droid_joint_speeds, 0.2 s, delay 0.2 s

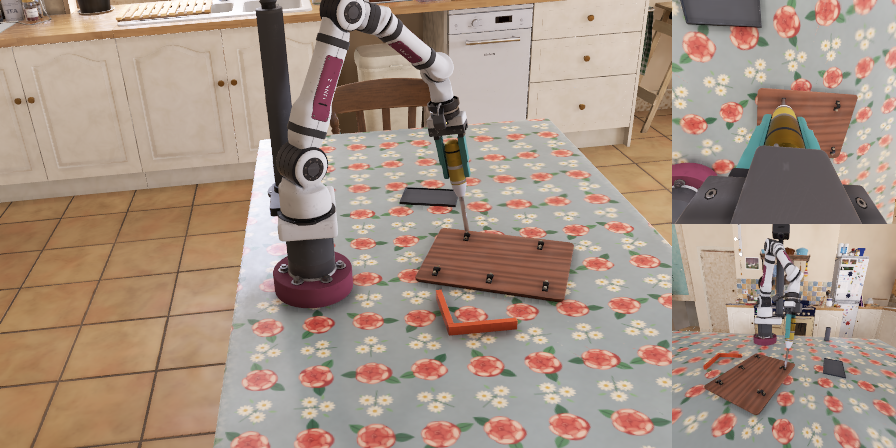R joints -31 18 113 -24 50 -41, 343 171 169, 18 -4 -98, 90 -39 18, 36. Camera 45 -1306 819, 1 89 -46, 100 -4 -7

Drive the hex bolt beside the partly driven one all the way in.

[0.00, 0.00, 0.01, 0.00, -0.02, 0.00, 0.67]
